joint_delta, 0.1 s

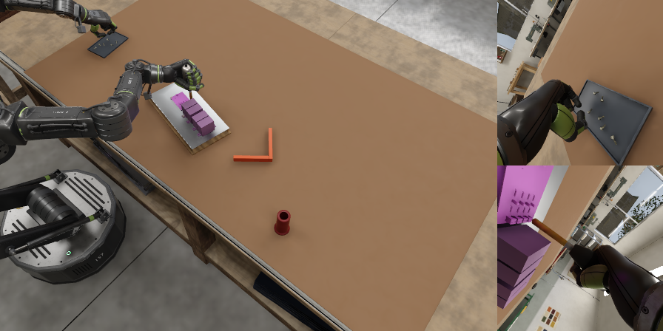R joints 94 54 -112 99 8 -85 18, 584 -457 916, 16 -98 -12, 98 17 -11, 0, tips 37 65 102, 20 35 72, 5 34 71, -9 30 67, -21 29 64. L joints 84 35 -96 83 52 -53 38, 630 164 782, 11 18 -98, -93 36 -4, 1, tips 18 -35 106, 18 -58 108, 6 -44 74, -10 -40 66, -21 -39 59. Torso joints 295. Base. Camera -36 -1171 1863, 42 35 -84, 64 -77 0

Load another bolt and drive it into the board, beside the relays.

R494498498497494499506500t497507496i502508484m500508485r499510484l502511486 L500499500498501500499499t500500501i500500500m500500500r500500500l500500500 B500500500
